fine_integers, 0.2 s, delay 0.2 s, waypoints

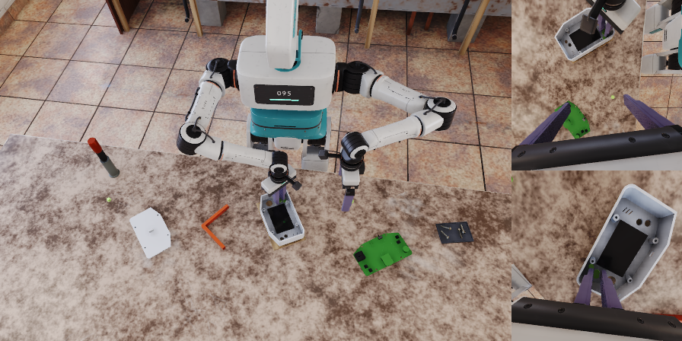R 352 -9 796, 0 -2 -100, 70 -71 2, 17. L 400 220 978, 0 0 -100, -100 -7 0, 128. Base. Camera 1091 85 2176, -53 -12 -84, -11 99 -7
35236,-872,79603,28892,11853,-54,1711,39974,22044,97782,22971,-21418,49,12800,0,0,0

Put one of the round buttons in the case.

35208,-927,81687,28958,11957,28,1715,38527,22956,96336,22971,-21419,49,8800,1,1,2
